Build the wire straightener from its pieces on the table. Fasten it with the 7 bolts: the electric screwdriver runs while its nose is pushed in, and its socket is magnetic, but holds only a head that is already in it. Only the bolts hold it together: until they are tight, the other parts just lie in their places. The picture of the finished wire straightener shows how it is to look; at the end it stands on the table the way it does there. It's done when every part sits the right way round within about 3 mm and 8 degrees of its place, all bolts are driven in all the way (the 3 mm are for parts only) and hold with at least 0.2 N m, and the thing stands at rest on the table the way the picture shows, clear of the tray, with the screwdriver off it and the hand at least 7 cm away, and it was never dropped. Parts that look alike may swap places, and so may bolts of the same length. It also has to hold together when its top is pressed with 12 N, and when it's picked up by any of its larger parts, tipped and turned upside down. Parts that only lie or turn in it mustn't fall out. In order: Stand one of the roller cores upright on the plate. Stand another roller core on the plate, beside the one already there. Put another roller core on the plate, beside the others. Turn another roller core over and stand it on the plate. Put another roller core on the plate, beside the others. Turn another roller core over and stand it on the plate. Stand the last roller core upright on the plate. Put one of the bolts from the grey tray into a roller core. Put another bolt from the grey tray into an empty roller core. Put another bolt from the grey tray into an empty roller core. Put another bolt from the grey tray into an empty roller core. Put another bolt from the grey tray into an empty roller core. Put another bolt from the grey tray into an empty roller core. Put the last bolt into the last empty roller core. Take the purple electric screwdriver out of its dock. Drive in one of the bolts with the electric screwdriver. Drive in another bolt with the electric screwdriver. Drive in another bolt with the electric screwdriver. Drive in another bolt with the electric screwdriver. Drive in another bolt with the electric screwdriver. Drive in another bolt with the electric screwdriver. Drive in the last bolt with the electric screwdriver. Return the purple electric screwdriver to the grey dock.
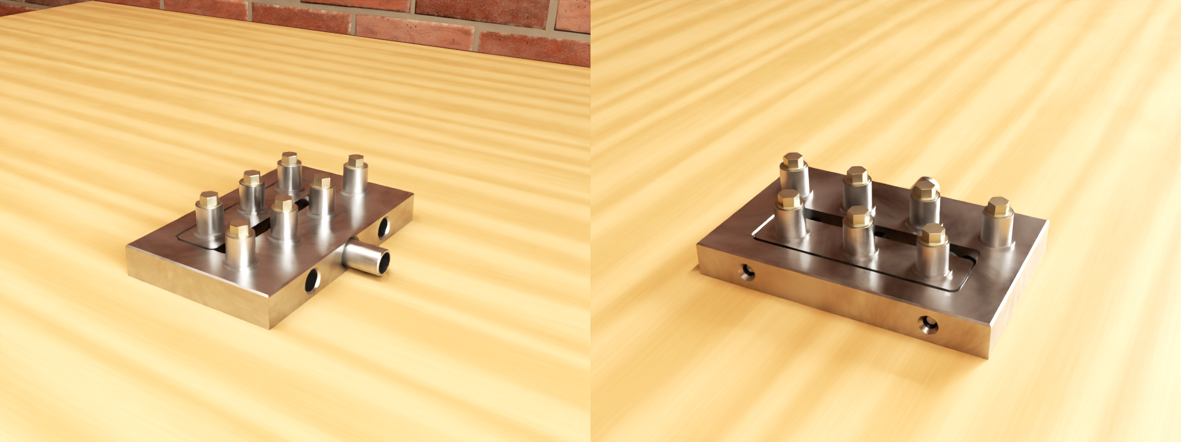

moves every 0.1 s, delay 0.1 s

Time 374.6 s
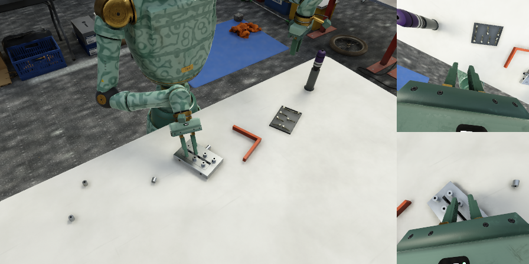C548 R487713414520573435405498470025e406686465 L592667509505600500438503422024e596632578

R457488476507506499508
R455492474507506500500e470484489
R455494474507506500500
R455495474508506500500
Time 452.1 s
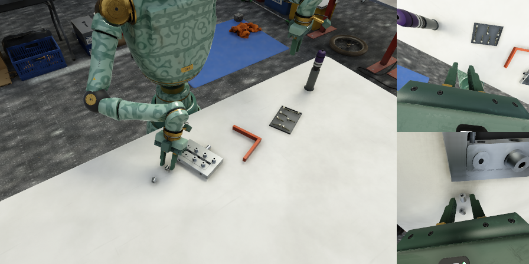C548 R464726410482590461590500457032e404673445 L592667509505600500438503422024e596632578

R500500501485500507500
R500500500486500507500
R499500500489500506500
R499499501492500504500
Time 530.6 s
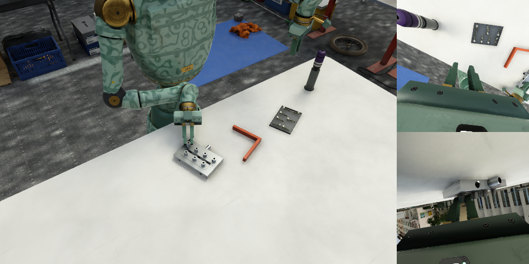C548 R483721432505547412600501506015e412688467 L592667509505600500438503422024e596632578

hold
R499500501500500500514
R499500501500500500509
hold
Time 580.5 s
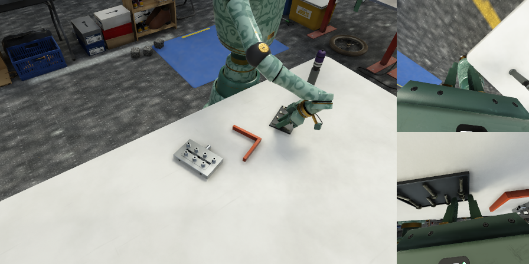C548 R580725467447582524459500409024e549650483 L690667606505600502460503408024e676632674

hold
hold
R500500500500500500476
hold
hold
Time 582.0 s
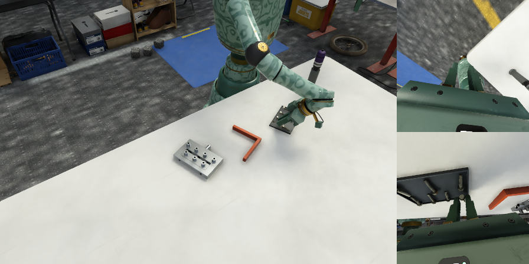C548 R580723467447582524459500409014e548649482 L690667606505600502460503408024e676632674

hold
hold
R500499500
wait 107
R499497500
R498488500499500500500
R495479497497501500500
R488473492493504498500
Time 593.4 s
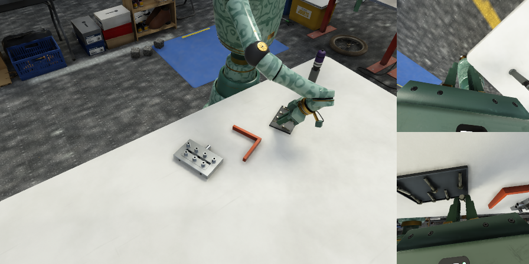C548 R579720467447582523459499409014e547648481 L690668606505600502460503408024e676632674

R481473487489506497500
R476477483486507496500
R475483482485507496500e459489494
R475487482485508495500
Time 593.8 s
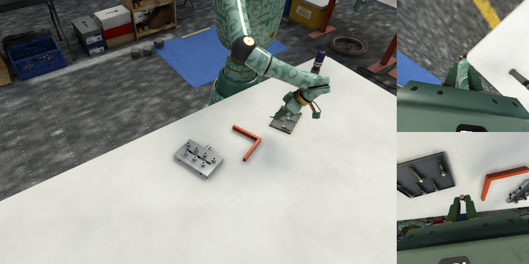C548 R572710461452587513452487413014e532640475 L690667606505600502460503408024e676632674

R475491483486508495500
R475492483486507494500
R475493483486507494500
R475494483486508494500
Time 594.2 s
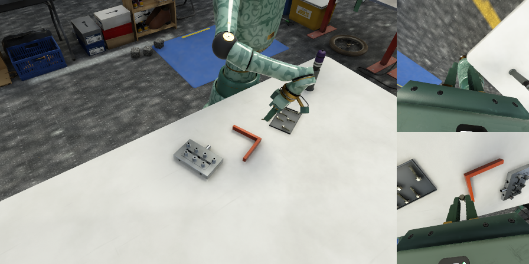C548 R561705453461592498440472425014e515636475 L690667606505600502460503408024e676632674

R475495483486508493500
R475496483486507492500
R475496482486508492500
R475497482487508492500
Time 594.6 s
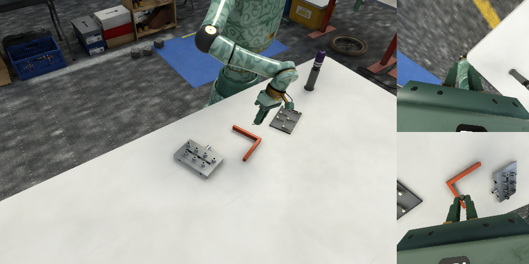C548 R550703445469593482429464439014e500631477 L690667606505600502460503408024e676632674

R475498483487507491500
R475498483487507491500
R475498483487508490500
R475499483487508490500
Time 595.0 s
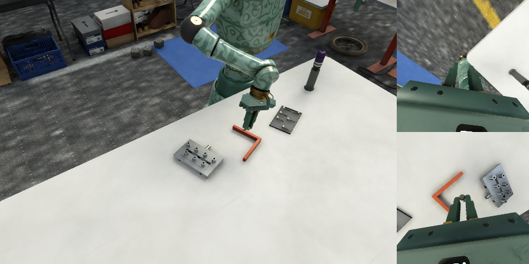C548 R539702437478591466418464456014e488625482 L690667606505600502460503408024e676632674

R475500483488507490500
R475501483488507489500
R475501482488507489500
R475503483488506489500
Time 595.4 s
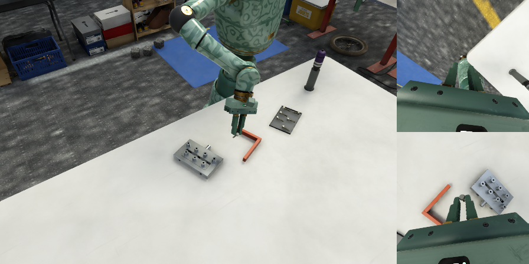C548 R528703429487586451408471473014e479618487 L690667606505600502460503408024e676632674

R474504482488506488500
R475505482488506488500
R475507482489506488500
R477511485490506489500
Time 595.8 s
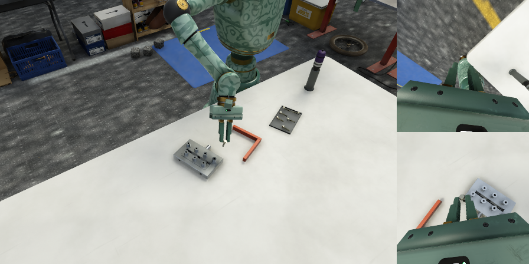C548 R518704421496577437402484486014e475614491 L690667606505600502460503408024e676632674

R481514488492505490500
R490514493
R497511498
R499507500499500500500
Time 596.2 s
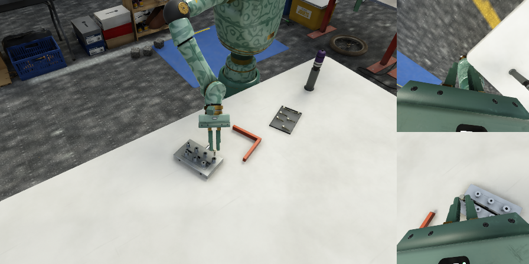C548 R510710416502570429400496493014e476616490 L690667606505600502460503409024e676632674

R499503501
R500502501
hold
R500501500
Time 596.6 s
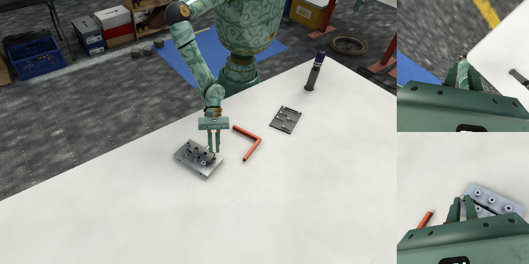C548 R510712416502570428400496493014e476617490 L690667606505600502460503408024e676632674

hold
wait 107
R500500500
R500501499
R500502499
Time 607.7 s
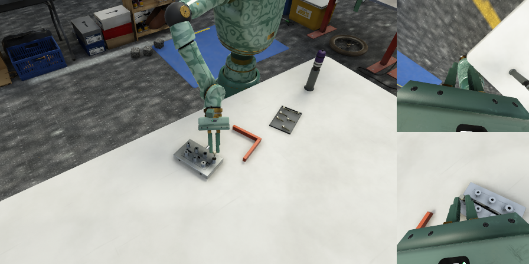C548 R510712416502570428400496493014e477618490 L690667606505600502460503408024e676632674

R500502500
R500502501
R499503500
R499504500
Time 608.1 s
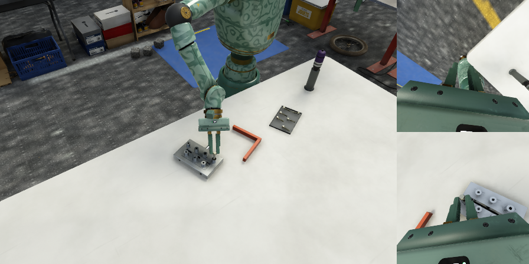C548 R510713415502570428400496493014e477618489 L690667606505600502460503408024e676632674

R500505500
R500505500
R500505501
R500504501
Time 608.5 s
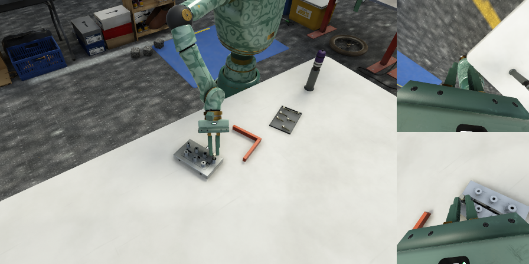C548 R510716415502570428400496493014e478620489 L690667606505600502460503408024e676632674

R500504500
R500505500
R500505500
R500503501
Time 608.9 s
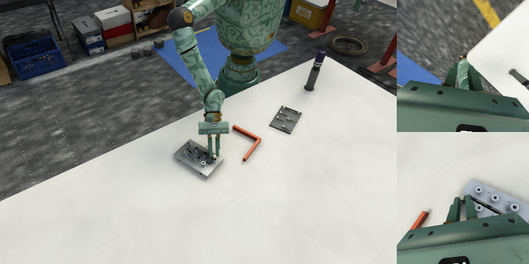C548 R510718415502570428400496493014e479621488 L690667606505600502460503408024e676632674

R500502501
hold
R499500500
R499500500
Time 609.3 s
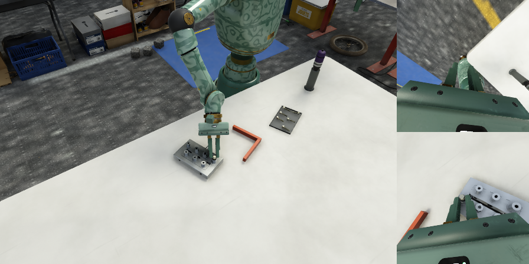C548 R510719415502570428400496494014e479622488 L690667606505600502460503408024e676632674

hold
hold
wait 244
R500500500500500500514
R500500500500500500511
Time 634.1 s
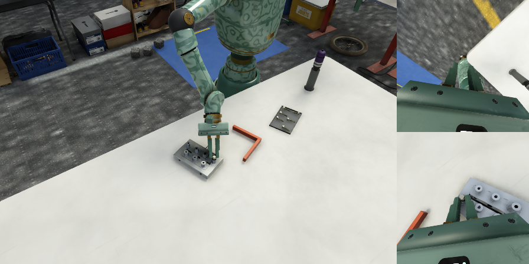C548 R510719415502570428400496493014e479622488 L690667606505600502460503408024e676632674

hold
hold
R500498501
R500490501
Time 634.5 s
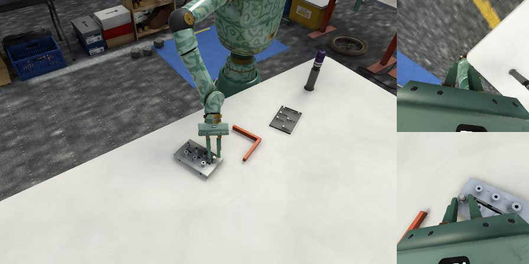C548 R510719415502570428400496493025e479622488 L690667606505600502460503408024e676632674

R502482501501500500500
R513477508504498504500
R524476517507496508500
R532480523510495511500
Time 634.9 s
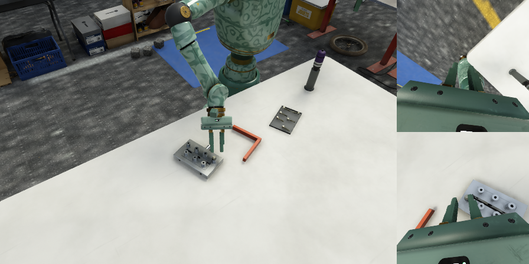C548 R514711418500572431401492491025e477618489 L690667606505600502460503408024e676632674

R537487527512494512500
R538492528513493512500
R538495527513492512500
R537496527513492511500
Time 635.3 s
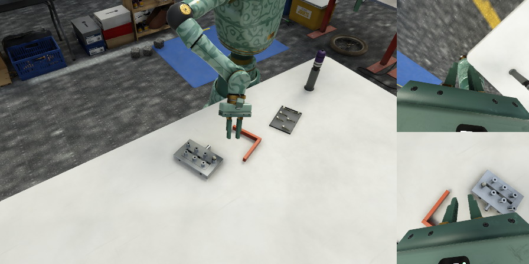C548 R529706430493583444405477479025e478618488 L690667606505600502460503408024e676632674

R538497528514492511500
R538498528514492511500
R538499527514492510500
R539499527514492510500
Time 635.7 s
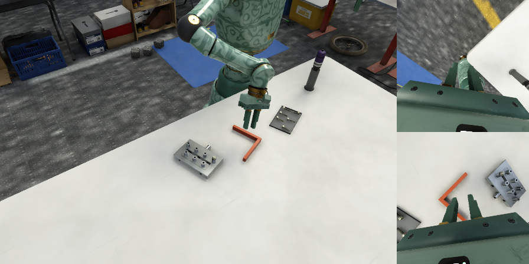C548 R545705442484591461413469462025e487625483 L690667606505600502460503409024e676632674

R539500528514492510500e539518486
R538501528514492509500
R537502527514492508500
R536503528514492507500
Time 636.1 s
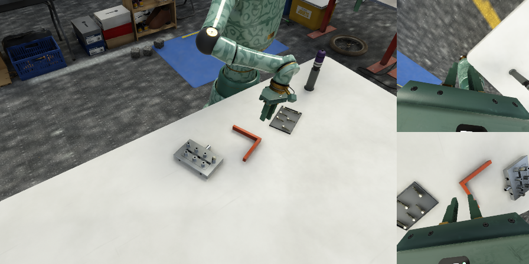C548 R562705454475594479424467444025e503633477 L690667606505600502460503409024e676631674

R536503528515492507500
R537505527515491507500
R537506526515491506500
R538507527515492505500
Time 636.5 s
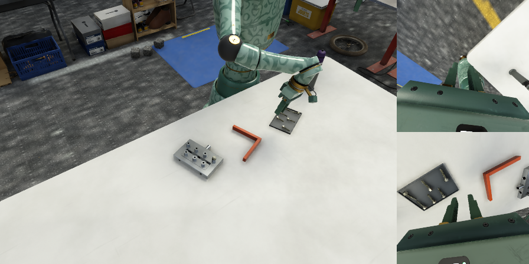C548 R578707466467594496435474428025e522639475 L690667606505600502460503408024e676631674

R538509528515492505500
R537512528516492505500
R536515527516492504500
R532520523513493503500
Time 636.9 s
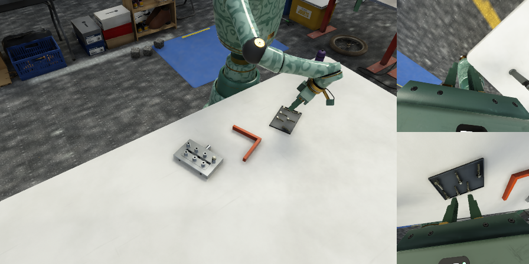C548 R595712478459590514447489416025e545644478 L690667606505600502460503408024e676631674

R526524519511494502500
R515522512506497500500
R505517504502499499500
R499510500
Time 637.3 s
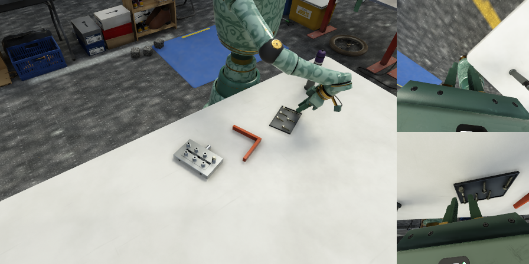C548 R605721485455586524453500412025e562650488 L691668606505600502460503409024e676631674

hold
hold
hold
hold
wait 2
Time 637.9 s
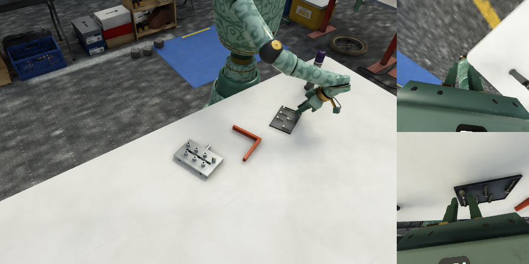C548 R604723485455586524453500412025e562651489 L690667606505600502460503408024e676631674

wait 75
R500500500
R500503500
R499507501
R499508501
R499506501
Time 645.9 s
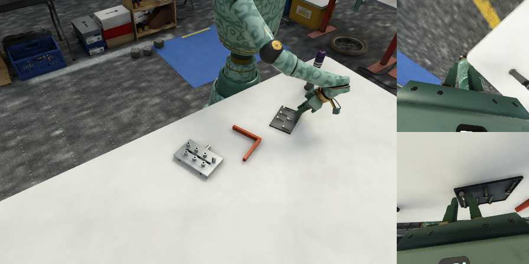C548 R604724485455586524453500412025e563652490 L690667606505600502460503408024e676631674

R500503500
R500501500
hold
R500500500500500500476
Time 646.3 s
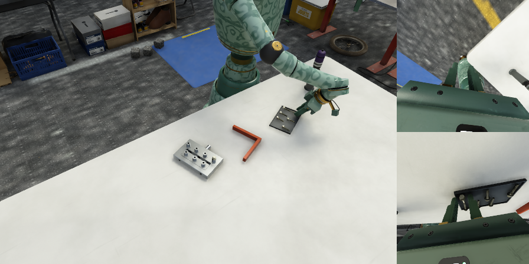C548 R604726485455586524453500412025e563653491 L690667606505600502460503408024e676631674

hold
hold
hold
R499499500
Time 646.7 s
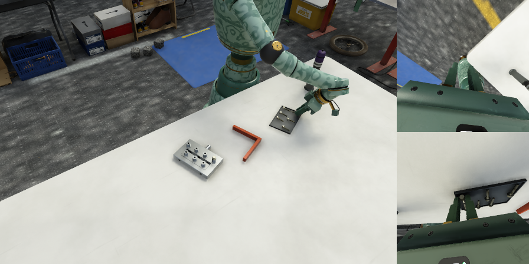C548 R604726485455586524453500412014e564653491 L690667606505600502460503408024e676631674

R499496500
R500492501
R500491501
R499493500
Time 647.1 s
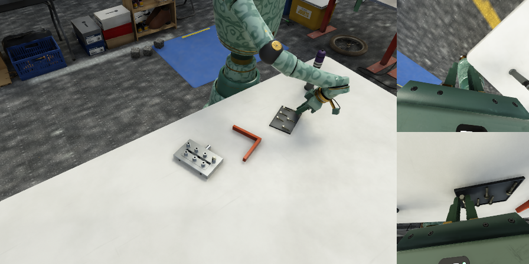C548 R605724486455586524453500412014e563652490 L690667606505600502460503408024e676631674

R499496500
hold
hold
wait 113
R499494499499500500500
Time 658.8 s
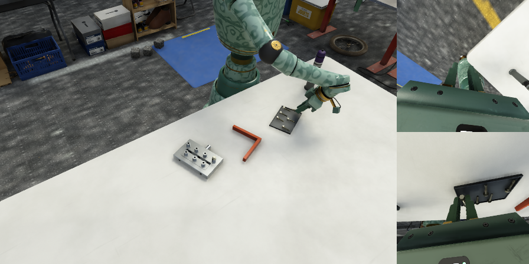C548 R604723485455586524453500412014e562651489 L690667606505600502460503408024e676631674

R498484499
R491475494497502500500
R479470486492505499500
R469472480488506498500
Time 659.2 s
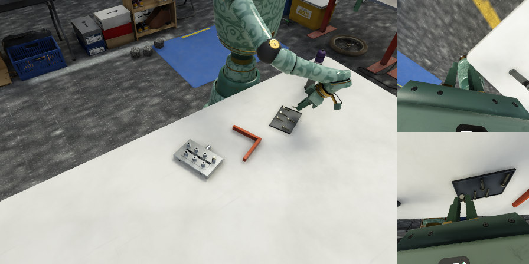C548 R603717484456587522452497412014e558648485 L691668606505600502460503408024e676631674

R463477476486507497500
R462482474485508497500
R461487474485508497500e453489489
R461489473485508496500
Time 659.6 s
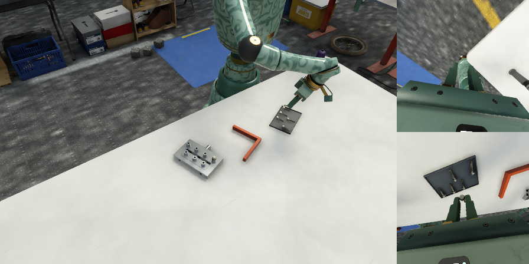C548 R588706474462592507443482420014e538640476 L690667606505600502460503408024e676632674

R461491473485509495500
R462492473485509495500
R462493474485508495500
R463494474486508494500
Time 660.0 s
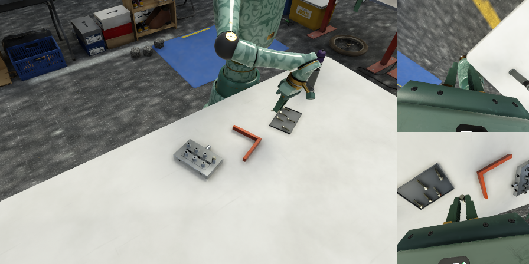C548 R571703462468594490431470434014e517635474 L690667606505600502460503408024e676632674

R463495474486508493500
R462497474486508493500
R462498473486508493500
R462498473486507492500
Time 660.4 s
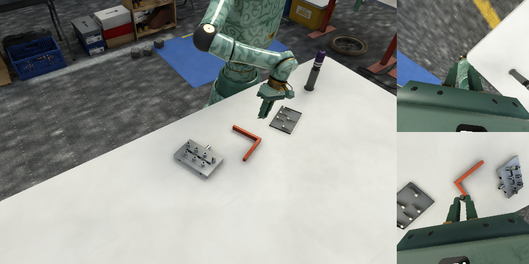C548 R555701450475593473421464451014e498630478 L690667606505600502460503408024e676632674

R463498474486507491500
R463499474486507491500
R463500474487507491500
R462501474487507490500
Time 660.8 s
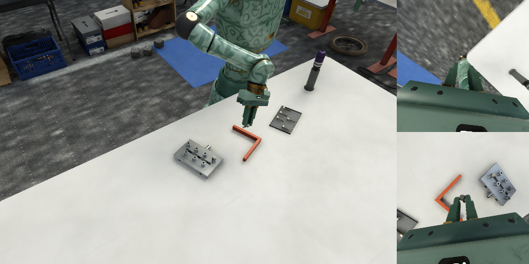C548 R538700438483588455411466468014e484622484 L690667606505600502460503408024e676632674

R462502474487507489500
R462503474487507489500
R462504474487507489500
R462506475487506489500
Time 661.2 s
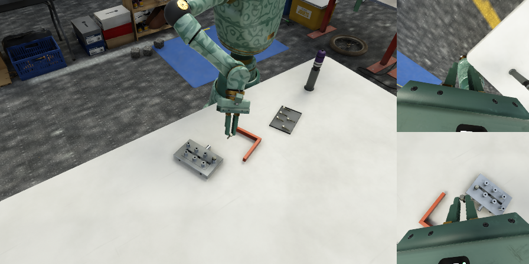C548 R522701426490580440404476484014e476614490 L690667606505600502460503408024e676632674

R461508474487506488500
R464512475488506488500
R468517478490505489500
R478518485493503493500
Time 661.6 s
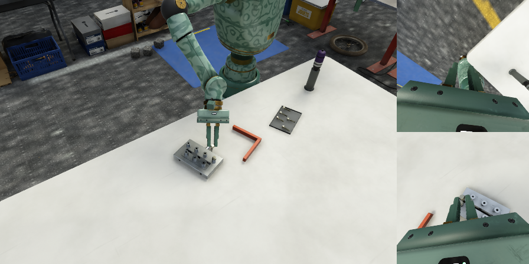C548 R506705415497568427400491496014e474613492 L690667606505600502460503408024e676632674

R490515494497502497500
R498510499499501499500
R500506500
R500504500
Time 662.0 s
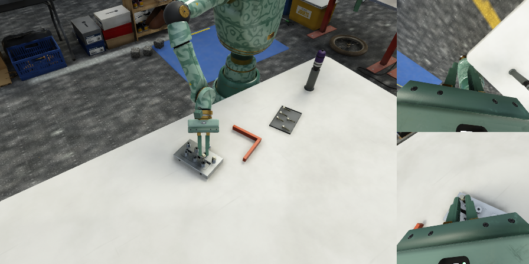C548 R500711411499564423400498499014e476617490 L690667606505600502460503408024e676632674

hold
R500501500
hold
hold
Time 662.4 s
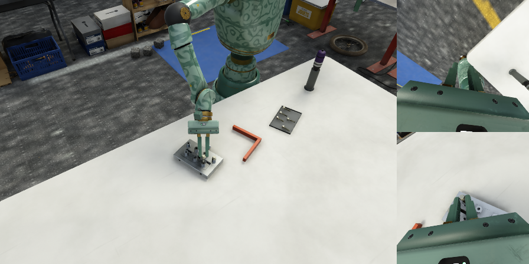C548 R500712411499564423400498499014e476618490 L690667606505600502460503408024e676632674

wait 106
R499500500
R499500499
R500501499
hold
hold
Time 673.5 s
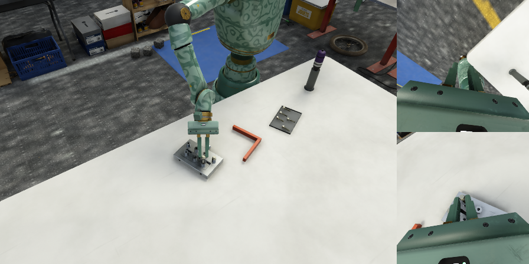C548 R500713410499564423400498499014e477619490 L690667606505600502460503408024e676632674

R499500500
R499501500
R500503500
R500504501
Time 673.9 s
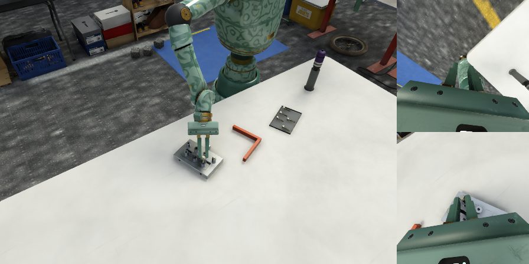C548 R500713410499564423400498499014e477619489 L690667606505600502460503408024e676632674

R500504501
R500504501
R500505501
R500505500
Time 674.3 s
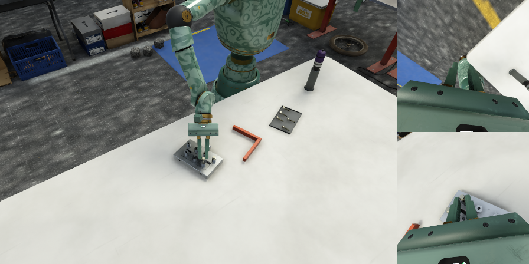C548 R500715410499564423400498499014e478620489 L690667606505600502460503408024e676632674

R500505500
R499505500
R499504500
R500504501
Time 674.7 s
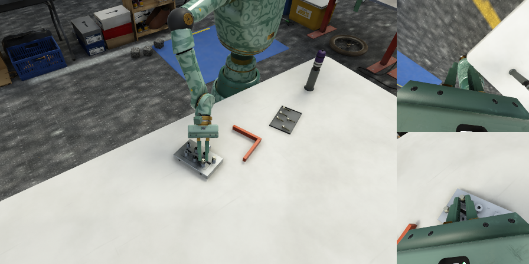C548 R499718410499564423400498499014e479622488 L690667606505600502460503408024e676632674

R500503501
hold
R500501500
hold
